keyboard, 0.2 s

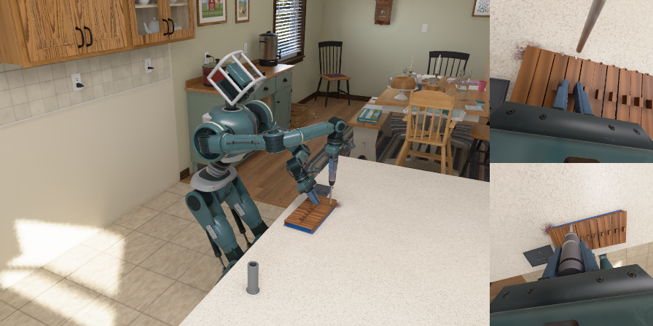R 395 753 1713, 0 100 0, -54 0 -84, 33. L 337 939 1747, 51 80 -31, -53 0 -85, 14. Base. Camera 985, 0 39 92, 100 0 0

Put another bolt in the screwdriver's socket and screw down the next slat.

R> r5 x32 L> r3 z5
